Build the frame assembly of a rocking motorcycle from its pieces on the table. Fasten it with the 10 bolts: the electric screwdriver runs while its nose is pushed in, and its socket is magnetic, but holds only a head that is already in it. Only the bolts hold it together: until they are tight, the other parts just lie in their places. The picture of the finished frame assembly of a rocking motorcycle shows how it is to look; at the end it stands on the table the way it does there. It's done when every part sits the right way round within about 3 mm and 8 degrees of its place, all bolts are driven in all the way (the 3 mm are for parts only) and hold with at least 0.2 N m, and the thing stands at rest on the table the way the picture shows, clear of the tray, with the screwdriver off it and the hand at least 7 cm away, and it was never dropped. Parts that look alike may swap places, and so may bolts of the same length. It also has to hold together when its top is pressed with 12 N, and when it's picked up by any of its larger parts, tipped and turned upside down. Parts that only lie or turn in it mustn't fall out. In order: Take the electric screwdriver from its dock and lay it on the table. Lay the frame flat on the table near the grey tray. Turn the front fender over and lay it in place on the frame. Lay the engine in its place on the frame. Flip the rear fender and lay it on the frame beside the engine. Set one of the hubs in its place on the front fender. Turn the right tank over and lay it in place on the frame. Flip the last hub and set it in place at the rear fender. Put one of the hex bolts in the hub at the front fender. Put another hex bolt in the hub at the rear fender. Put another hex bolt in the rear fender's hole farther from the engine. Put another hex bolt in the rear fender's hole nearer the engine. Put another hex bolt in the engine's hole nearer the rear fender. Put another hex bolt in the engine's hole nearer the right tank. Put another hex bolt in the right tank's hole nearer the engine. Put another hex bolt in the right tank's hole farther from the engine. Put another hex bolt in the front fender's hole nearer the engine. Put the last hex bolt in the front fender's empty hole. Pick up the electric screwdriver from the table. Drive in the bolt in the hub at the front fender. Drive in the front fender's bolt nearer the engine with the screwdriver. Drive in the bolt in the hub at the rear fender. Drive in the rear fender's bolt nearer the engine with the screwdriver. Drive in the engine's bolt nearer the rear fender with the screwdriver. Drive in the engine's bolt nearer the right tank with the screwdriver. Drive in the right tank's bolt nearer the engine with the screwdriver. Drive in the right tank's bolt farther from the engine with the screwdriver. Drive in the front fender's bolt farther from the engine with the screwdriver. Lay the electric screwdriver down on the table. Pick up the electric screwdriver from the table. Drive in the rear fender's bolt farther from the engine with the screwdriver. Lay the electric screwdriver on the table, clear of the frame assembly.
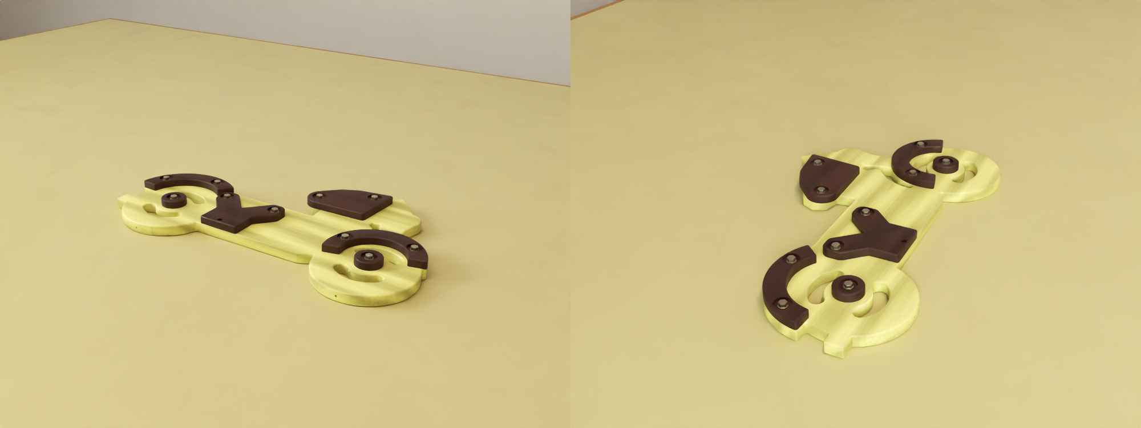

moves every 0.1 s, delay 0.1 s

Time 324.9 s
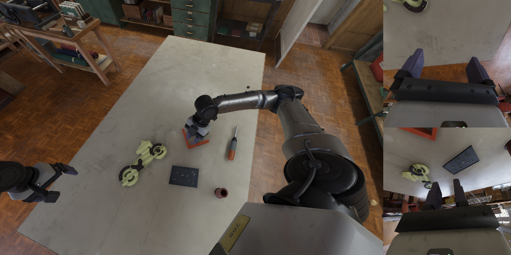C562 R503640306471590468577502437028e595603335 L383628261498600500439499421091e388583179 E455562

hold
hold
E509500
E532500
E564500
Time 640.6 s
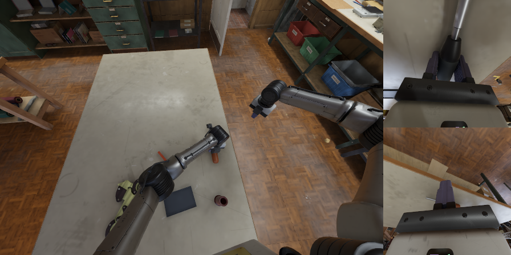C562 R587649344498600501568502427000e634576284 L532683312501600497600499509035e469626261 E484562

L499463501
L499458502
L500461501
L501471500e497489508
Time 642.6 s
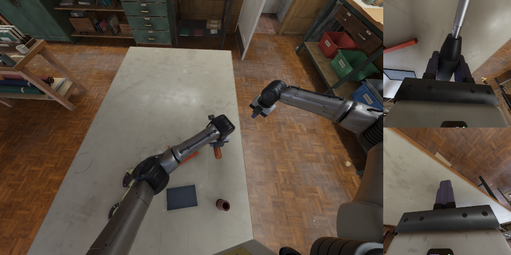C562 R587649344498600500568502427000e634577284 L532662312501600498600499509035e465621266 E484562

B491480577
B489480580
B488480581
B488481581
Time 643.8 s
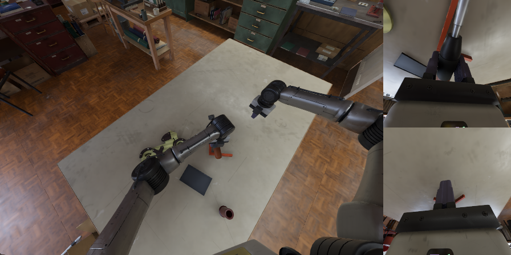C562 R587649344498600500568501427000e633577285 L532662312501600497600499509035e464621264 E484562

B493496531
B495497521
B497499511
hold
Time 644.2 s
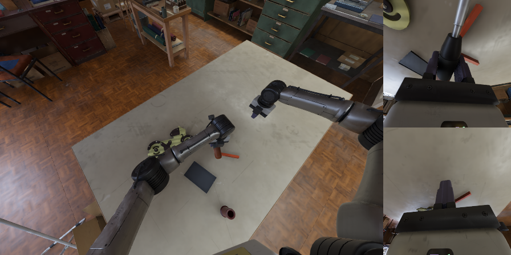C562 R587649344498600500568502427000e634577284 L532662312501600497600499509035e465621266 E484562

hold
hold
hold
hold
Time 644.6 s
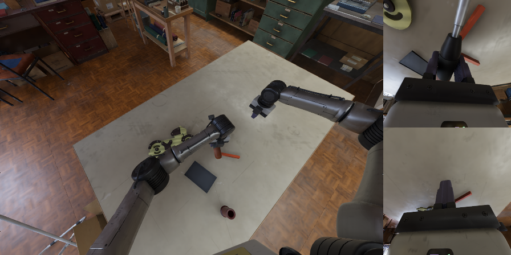C562 R587649344498600501568502427000e634577284 L532662312501600497600499509035e465621266 E484562

hold
hold
hold
hold
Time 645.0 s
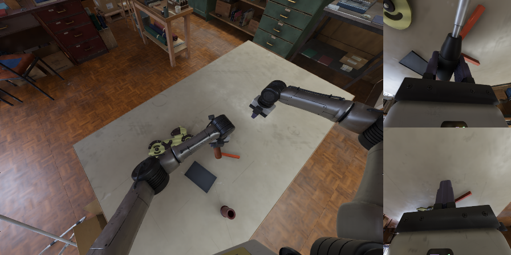C562 R587649344498600501568502427000e634577284 L532662312501600497600499509035e465621266 E484562

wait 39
L500498501500499499500
L499498501501498498500
L497497501501495496500
L494497502501491492500
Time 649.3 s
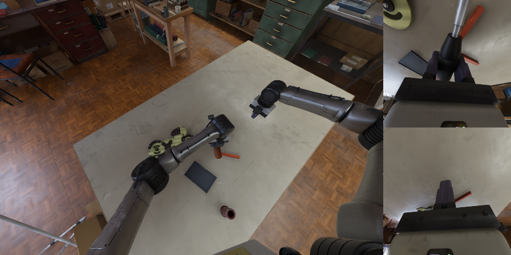C562 R587649344498600501568502427000e634577284 L532662312502600498599498510035e465622266 E484562

R498500500500502500500 L492496503502488489500
R494501500499506501500 L490494503502484486500
R487503499497512503500 L489492504501482483500
R478506498495520505500 L488493505500481482500
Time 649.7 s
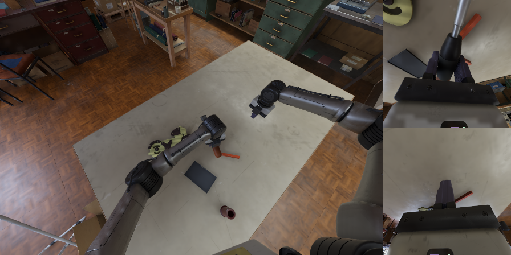C562 R585649344497600500563502423000e633577285 L528660313521598503593479531035e455629261 E484562

R470507497492527506500 L488493505499482481500
R466508497490531506500 L488493505497483481500
R464509497489533505500 L488493505495484481500
R463509496488533505500e482507514 L489492505493484480500
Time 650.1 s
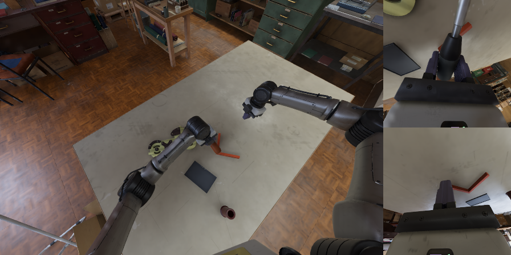C562 R574652343488599492533496406000e629580289 L524657315542590509576460551035e449636255 E484562

R463509496487533504500 L488491504493484480500
R464509497486533503500 L488491504492485480500
R465509497484533502500 L487491504492486480500
R465508497483532501500 L488490505491486479500
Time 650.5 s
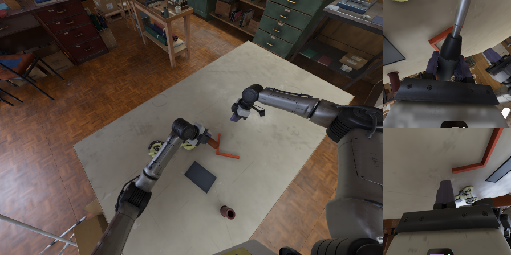C562 R557656341476595482486478403000e621584295 L519655316565575512547448571035e446643246 E484562

R464508497483531500500e479509512 L488490505491486479500e498514483
R464508497482531499500 L487490505491487479500
R463507497481531499500 L486490505490487479500
R463508497480530498500 L486490506489488479500
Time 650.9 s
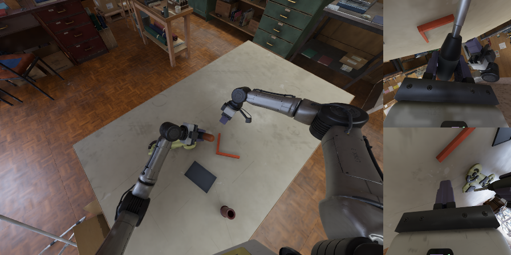C562 R541659340465589472445456429000e612588300 L514650318582555518515449585035e445648239 E484562

R464509497479528497500 L487491506489489479500
R464509498477528496500e473511509 L487491506489491479500
R464507498477527496500 L487491505488493478500
R465506497476526495500 L487490504487495478500
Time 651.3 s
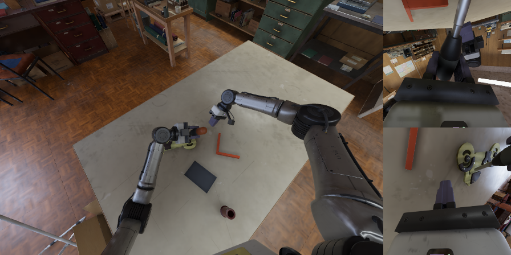C562 R525662340454580462422443475000e601594304 L508646321592531525487464592035e448652233 E484562

R465507496475525494500 L487490503487496478500
R464509496475524493500 L487491503488498480500
R464509497474523493500 L489494502490499484500
R465509497473523492500e466513502 L492498502492499488500
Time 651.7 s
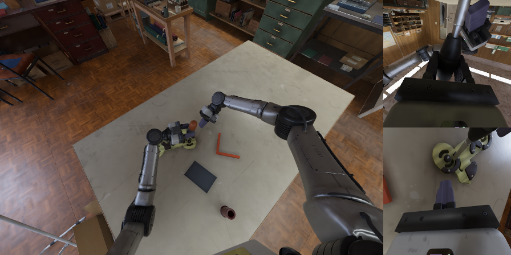C562 R510665339445569453417451526000e588600306 L503642322596506527473489596035e451653230 E484562

R465508497473521491500 L496503502495500492500
R466509497473519491500e463522495 L499505501
R469512498475517492500 L500505501
R477515498481513494500
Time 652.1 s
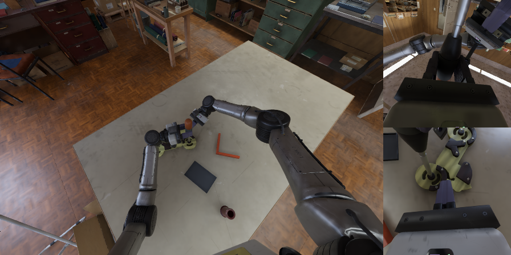C562 R495670338437556446427480565000e573607306 L501643323596496528472500596035e453653230 E484562

R485516500488508496500e470517491 L500500500
R494515501
R499512500 L500499500
hold
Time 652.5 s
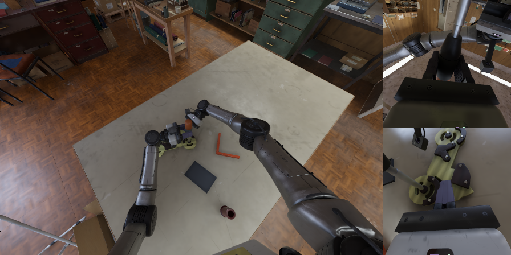C562 R488676338433549444435499576000e560615302 L501644323596496528472500596035e453653229 E484562

R500501501500500500500
hold
hold
R500500500
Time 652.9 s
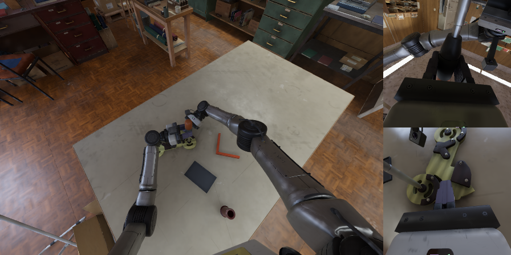C562 R488678338433549444435499576000e559616302 L501644322596496528472500596035e453653229 E484562

hold
hold
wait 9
R500501500
R500504500
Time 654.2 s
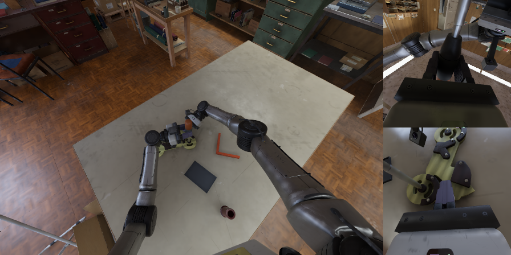C562 R488678338433549444435499576000e559616302 L501644322596496528472500596035e453653229 E484562

R500506500
R501507499
R502507499
R502509498
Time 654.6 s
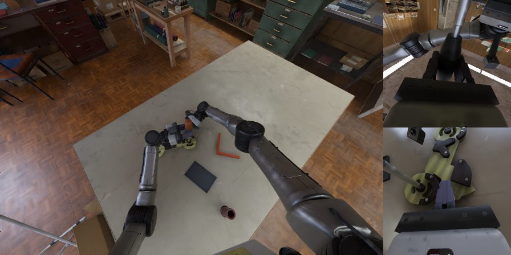C562 R488679338433548444435499576000e557617301 L501644323596496528472500596035e453653229 E484562

R502510497
hold
R502510495
hold
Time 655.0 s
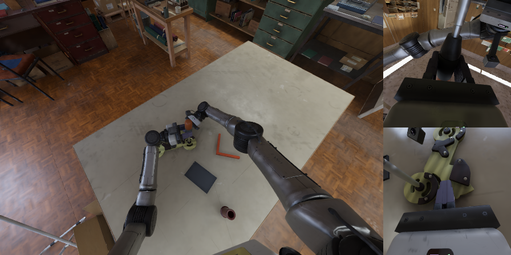C562 R488680339432548444435498576000e556617300 L501644323596496528472500596035e453653229 E484562

hold
hold
hold
hold
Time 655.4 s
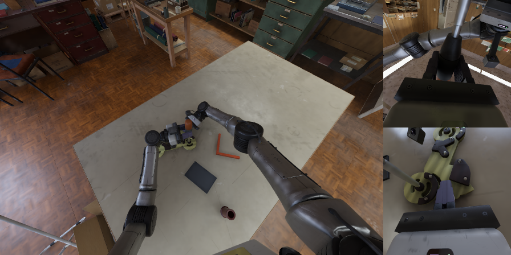C562 R488679339432547444435498576000e556617300 L501644323596496528472500596035e453653229 E484562

hold
hold
hold
hold
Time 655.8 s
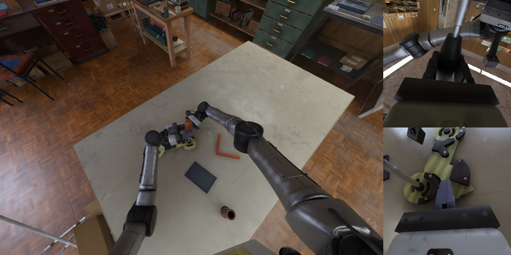C562 R488679339432547444436498576000e556617300 L501644323596496528472500596035e453653229 E484562

hold
hold
hold
hold
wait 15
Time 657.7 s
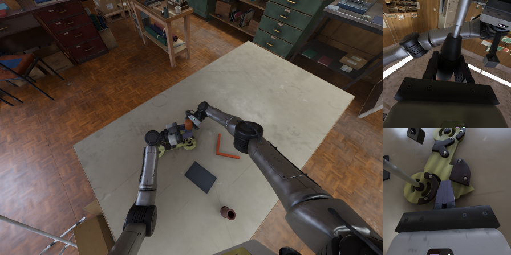C562 R488679339432547444436498576000e556617300 L501644323596496528472500596035e453653229 E484562

hold
hold
hold
hold
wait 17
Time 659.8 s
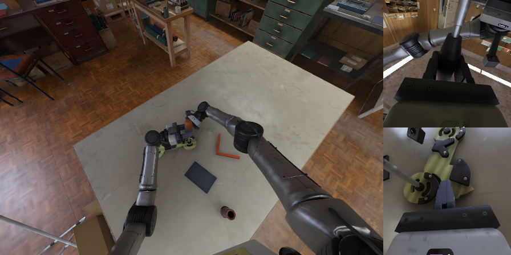C562 R488679339432547444436498576000e556617300 L501644323596496528472500596035e453653229 E484562

hold
hold
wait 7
L500502498500500499500
L499503498
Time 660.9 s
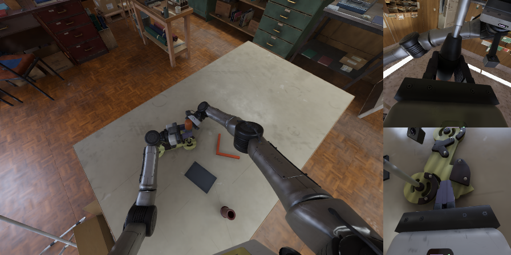C562 R488679339432547444436498576000e556617300 L501644323596496528472500596035e453653229 E484562

L500503498
L500503498
L501503498
hold
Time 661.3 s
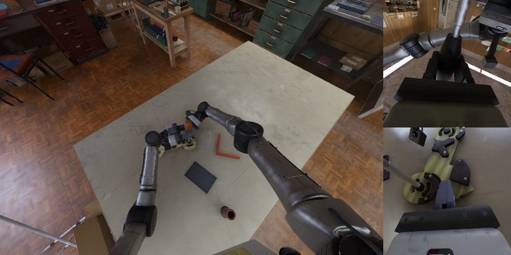C562 R488679339432547444436498576000e556617300 L500645323596495528472500596035e453654229 E484562

L500502498
L500502498
L501502498
hold
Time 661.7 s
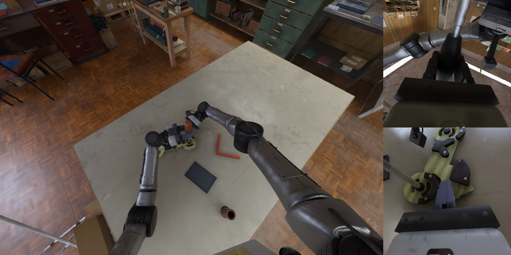C562 R488679339432547444436498576000e556617300 L501646322596495528472500596035e453654229 E484562

L500503499
hold
L499502499
L499502498
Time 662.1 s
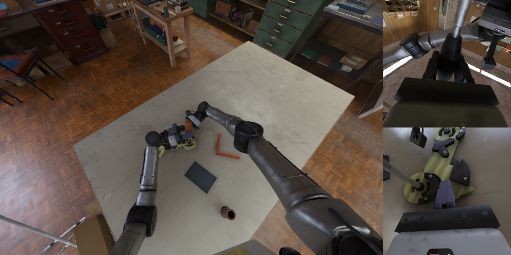C562 R488679339432547444435498576000e556617300 L501646323596495527473501596035e453654229 E484562

L499502497
hold
hold
L500502498
L500503499
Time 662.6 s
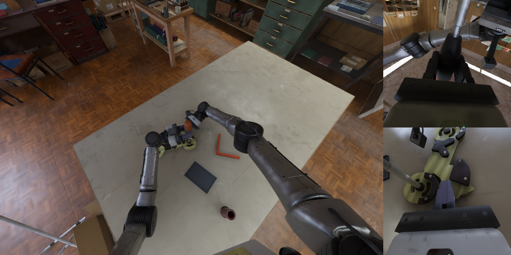C562 R488679338432547444435498576000e556617300 L500646322596495527472500596035e453654229 E484562

L500504499
L500504498
L500504498
hold
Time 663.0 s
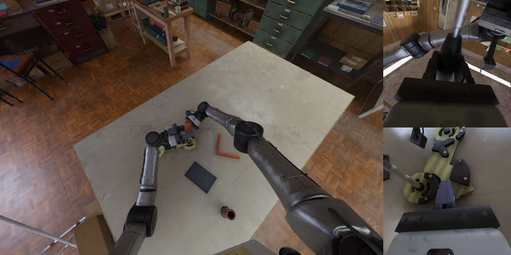C562 R488679338432547444435498576000e556617300 L500646322596495527473500596035e453654229 E484562

hold
hold
L500503498
hold
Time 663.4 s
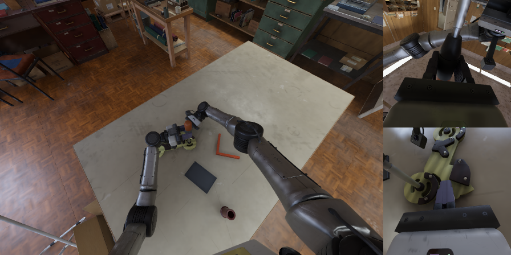C562 R488679339432547444435498576000e556617300 L500646323596495527473501596035e453654229 E484562

hold
hold
hold
hold
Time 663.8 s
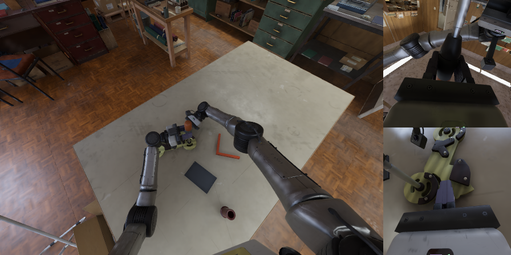C562 R488679339432547444435498576000e556617300 L500646322596495527473500596035e453654229 E484562

L500503498
hold
hold
hold
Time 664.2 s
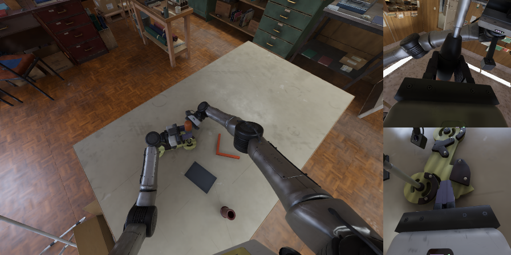C562 R488679339432547444435498576000e556617300 L500646322596495527473500596035e453654229 E484562

hold
hold
hold
L500503498
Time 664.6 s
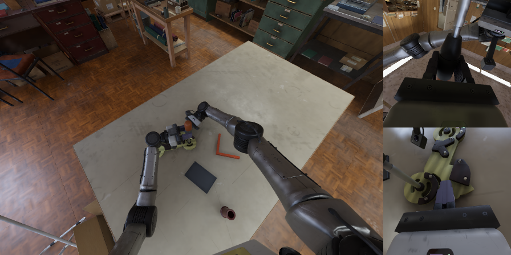C562 R488679339432547444435498576000e556617300 L500646322596495527472500596035e453654229 E484562

hold
hold
hold
hold
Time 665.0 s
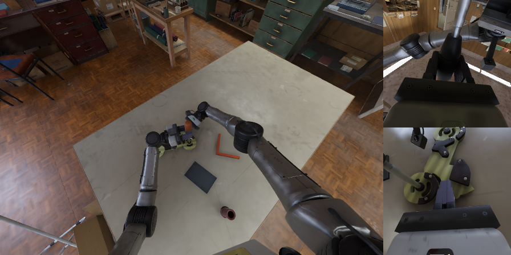C562 R488679339432547444435498576000e556617300 L500647322596495527472500596035e453654229 E484562

hold
hold
hold
hold
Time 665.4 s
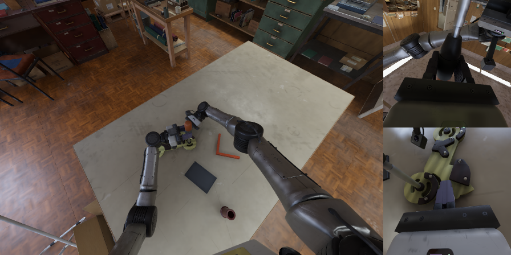C562 R488679339432547444435498576000e556617300 L500647322596495527473500596035e453654229 E484562

hold
hold
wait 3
L500503499
hold
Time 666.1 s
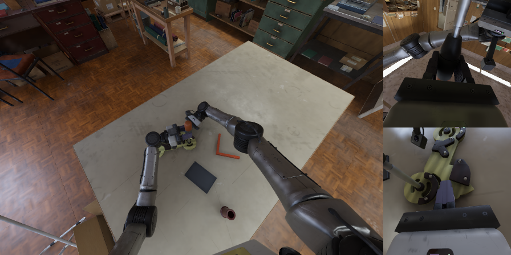C562 R488679339432547444435498576000e556617300 L500647322596495527473500596035e453654229 E484562

L500503498
hold
L500504498
hold
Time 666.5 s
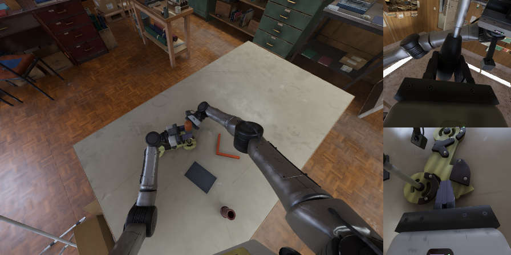C562 R488679339432547444435498576000e556617300 L500647322596495527473500596035e453654229 E484562

hold
hold
hold
L500504498
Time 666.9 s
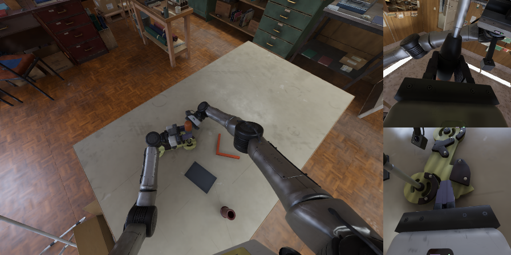C562 R488679339432547444435498576000e556617300 L500647322596495527473500596035e453654229 E484562

hold
hold
hold
hold
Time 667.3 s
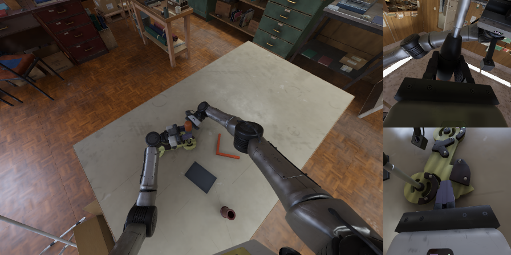C562 R488679339432547444435498576000e556617300 L500647322596495527473500596035e453654229 E484562

hold
hold
hold
hold
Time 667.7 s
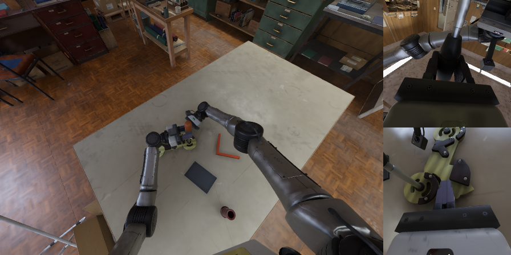C562 R488679339432547444435498576000e556617300 L500647322596495527473500596035e453654229 E484562

hold
hold
hold
hold
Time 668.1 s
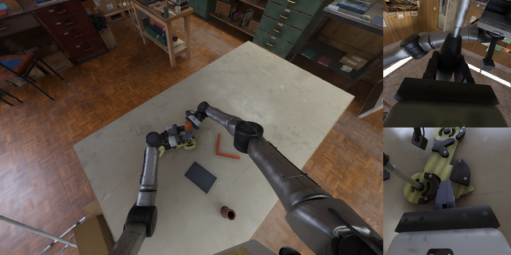C562 R488679339432547444435498576000e556617300 L500647322596495527472500596035e453654229 E484562

hold
hold
hold
L500504498
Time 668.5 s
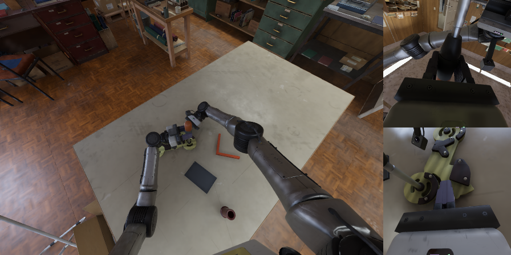C562 R488679339432547444435498576000e556617300 L501647322596495528472500596035e453654229 E484562

hold
hold
hold
hold
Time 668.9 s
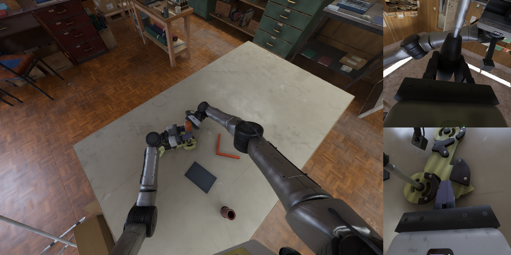C562 R488679339432547444435498576000e556617300 L501647322596495528472500596035e453654229 E484562

hold
hold
hold
hold
